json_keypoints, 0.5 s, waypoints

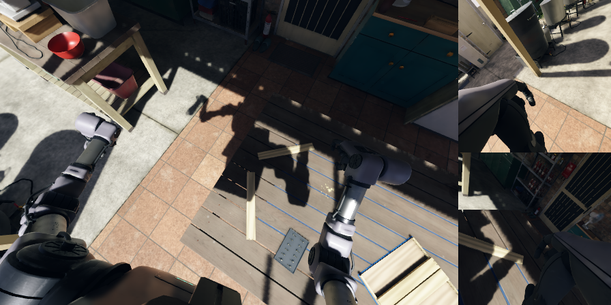R 572 -315 947, 0 1 -100, 97 23 0, 30, tips 16 15 108, 24 77 110, 5 44 74, -11 40 66, -27 37 59. L 301 685 838, 15 -6 -99, 78 -60 15, 30, tips 15 -16 109, 24 -77 110, 5 -44 74, -11 -40 66, -27 -38 60. Base. Head 20 69. Camera 213 19 1586, 34 12 -93, 33 -94 0
{"right": {"points": [572.1, -316.7, 1067.4, 547.7, -320.9, 947.4, 596.3, -309.3, 947.5], "thumb": [15.6, 15.5, 108.1], "index": [23.7, 77.3, 109.7], "middle": [5.0, 43.6, 74.0], "ring": [-11.3, 40.2, 66.1], "little": [-27.0, 37.4, 59.1]}, "left": {"points": [283.1, 692.7, 956.2, 320.2, 670.1, 841.6, 281.1, 700.3, 833.9], "thumb": [15.5, -15.5, 108.5], "index": [23.7, -77.3, 109.5], "middle": [5.0, -43.6, 74.3], "ring": [-11.3, -40.3, 65.8], "little": [-27.0, -37.6, 59.6]}, "base": [0.0, 0.0, 0.000], "head": [0.341, 1.200]}

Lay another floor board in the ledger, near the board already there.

{"right": {"points": [624.5, -174.9, 967.2, 601.0, -183.4, 847.2, 647.7, -165.4, 847.2], "thumb": [15.6, 15.3, 108.1], "index": [23.9, 77.1, 109.9], "middle": [5.0, 43.6, 74.1], "ring": [-11.4, 40.2, 66.2]}, "left": {"points": [341.0, 632.0, 989.3, 361.8, 597.3, 873.6, 345.8, 644.0, 867.4], "thumb": [15.6, -15.4, 108.5], "index": [23.3, -77.4, 109.5], "middle": [5.0, -43.6, 74.4], "ring": [-11.5, -40.3, 65.9], "little": [-27.5, -38.3, 59.1]}, "base": [0.0, -0.2, 0.000]}
